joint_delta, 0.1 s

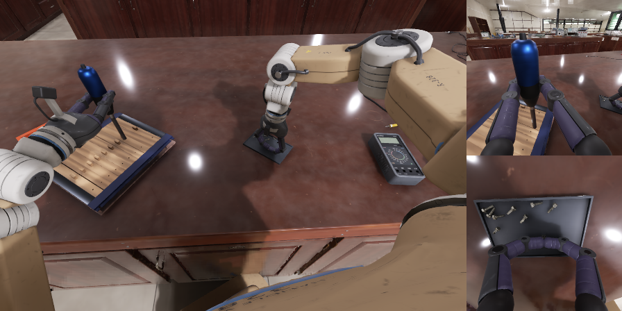R joints 89 38 -105 71 -72 3 -77, 456 -368 0, 1 0 -100, -94 -34 -1, 0, tips 0 -7 127, 0 6 128. L joints 30 -10 -5 101 -40 -41 110, 580 19 265, 78 -62 -9, -62 -78 4, 23, tips 0 -6 151, 0 -45 156. Torso joints 436. Base. Head -28 50. Camera 96 -38 540, 56 -30 -77, -47 -88 0

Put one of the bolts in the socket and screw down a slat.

R501501501503499499501500t500511494i500481487 L500500500501500499499485t503446452i497572482
